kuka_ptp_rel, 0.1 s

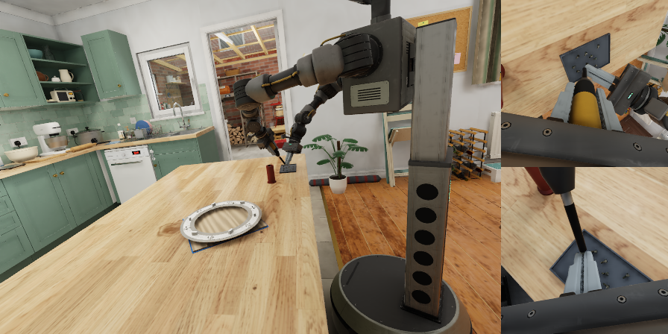R joints 78 24 -123 83 -16 7 -110, 558 -78 45, 11 59 -80, 98 -18 0, 1. L joints 82 14 -103 72 -46 20 -28, 575 4 141, -10 -56 -82, 3 -83 56, 30. Torso joints 785. Base. Camera -186 1061 440, 65 -71 -28, -76 -63 -15

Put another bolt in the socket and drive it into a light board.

R: GRIP(0.0)
L: PTP_REL {A1 0.13, A2 0.19, A3 0.07, A4 0.23, A5 -0.10, A6 0.02, A7 0.05}
L: GRIP(1.3)
